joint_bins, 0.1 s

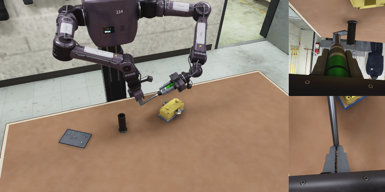R joints 87 13 -107 92 -58 -1 -102, 436 58 863, 0 24 -97, 100 0 0, 2. L joints 85 70 -120 99 -18 48 42, 437 184 917, -1 -90 -44, 100 -1 -1, 29. Torso joints 752. Base. Camera 1359 -214 1736, -72 23 -65, 31 95 -1

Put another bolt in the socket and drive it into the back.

128 128 128 128 128 128 128 0 129 129 128 128 126 129 127 0 128 128 128 128
